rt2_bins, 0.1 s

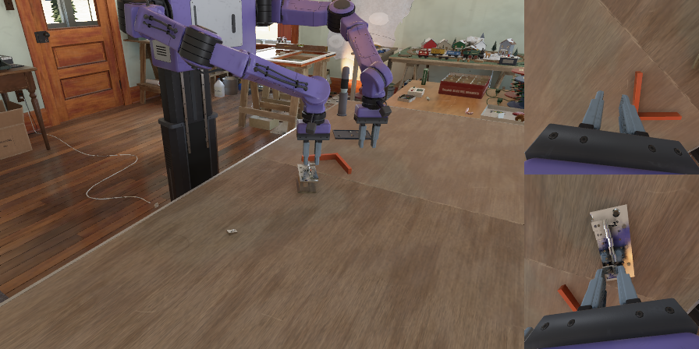R 510 48 68, 0 0 -100, -69 -72 0, 23. L 581 240 92, 0 0 -100, -69 -72 0, 29. Base. Camera 1161 -746 524, -66 60 -45, 67 74 0

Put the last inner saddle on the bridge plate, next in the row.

0 128 128 126 128 128 128 255 128 128 128 128 128 128 177 128 128 128
